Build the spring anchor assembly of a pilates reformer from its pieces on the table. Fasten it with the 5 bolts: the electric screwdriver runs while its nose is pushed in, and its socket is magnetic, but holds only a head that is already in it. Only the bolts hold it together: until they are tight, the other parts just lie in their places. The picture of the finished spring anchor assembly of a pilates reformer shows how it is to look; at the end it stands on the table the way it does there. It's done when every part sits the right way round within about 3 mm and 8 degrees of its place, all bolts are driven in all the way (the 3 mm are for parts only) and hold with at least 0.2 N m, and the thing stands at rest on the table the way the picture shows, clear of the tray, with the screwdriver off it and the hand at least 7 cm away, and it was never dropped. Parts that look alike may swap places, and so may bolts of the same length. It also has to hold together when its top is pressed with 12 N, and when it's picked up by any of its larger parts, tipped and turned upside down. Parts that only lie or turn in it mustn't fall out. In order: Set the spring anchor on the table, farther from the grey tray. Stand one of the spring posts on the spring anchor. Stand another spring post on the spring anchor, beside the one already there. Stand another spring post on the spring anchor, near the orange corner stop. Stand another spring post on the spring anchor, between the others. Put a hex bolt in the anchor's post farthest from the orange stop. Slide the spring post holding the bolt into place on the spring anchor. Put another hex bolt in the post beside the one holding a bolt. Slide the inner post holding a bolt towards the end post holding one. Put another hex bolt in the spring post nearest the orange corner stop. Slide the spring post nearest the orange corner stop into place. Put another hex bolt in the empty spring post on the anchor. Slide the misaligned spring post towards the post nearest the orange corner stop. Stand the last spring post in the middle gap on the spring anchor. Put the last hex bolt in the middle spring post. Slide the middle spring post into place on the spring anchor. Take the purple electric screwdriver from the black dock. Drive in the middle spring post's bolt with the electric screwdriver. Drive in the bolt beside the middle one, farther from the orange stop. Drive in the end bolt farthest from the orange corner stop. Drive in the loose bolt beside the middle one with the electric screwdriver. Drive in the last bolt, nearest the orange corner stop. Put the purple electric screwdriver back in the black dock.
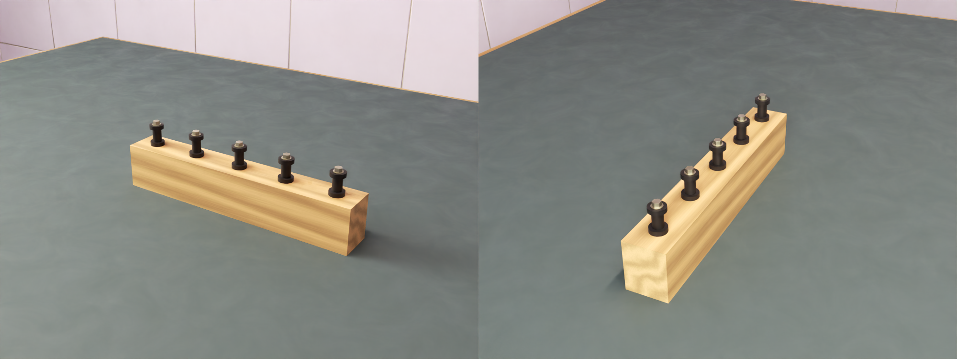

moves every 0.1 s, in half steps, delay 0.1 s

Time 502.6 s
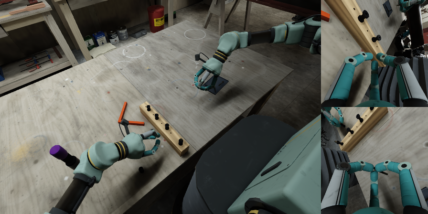C552 R536635379446571456534567566005t500489632i509505632m491504632e633575384 L487643320566553552542415533011t500514647i512494647m488494646e436598221

R414480387449516530500e468570495
R412480387449514530500t500505497
R410478387449512528500
R410480389449510528500
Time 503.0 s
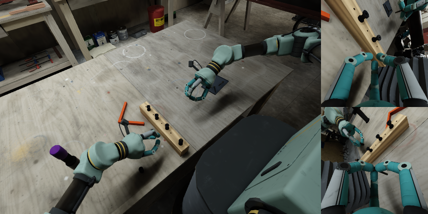C552 R519630360431545444524588540005t500489632i509505632m491504632e627588383 L487643320566553552542415533011t500514647i512494647m488494646e436598221

R414484393449508526500
R421492403455506524500
R429502416465504517500
R442516434476504513500
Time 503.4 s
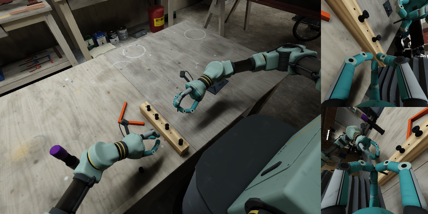C552 R507628345424523439515597518005t500489632i509505632m491504632e621600381 L487643320566553552542415533011t500514647i512494647m488494646e436598221

R456524451
R471526467
R483520481
hold
